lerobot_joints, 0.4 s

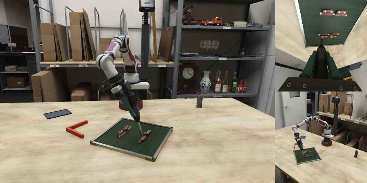R joints 18 50 63 7 87 -110, 517 -34 924, 9 51 -86, -83 51 21, 32. Camera 1264 -126 1212, -96 13 -25, 13 99 2
{"j1.pos": 17.6, "j2.pos": 50.4, "j3.pos": 63.3, "j4.pos": 6.6, "j5.pos": 87.2, "j6.pos": -109.9, "grip.pos": 40}

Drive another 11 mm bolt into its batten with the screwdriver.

{"j1.pos": 9.0, "j2.pos": 40.5, "j3.pos": 76.5, "j4.pos": 1.7, "j5.pos": 68.0, "j6.pos": -95.0, "grip.pos": 2}
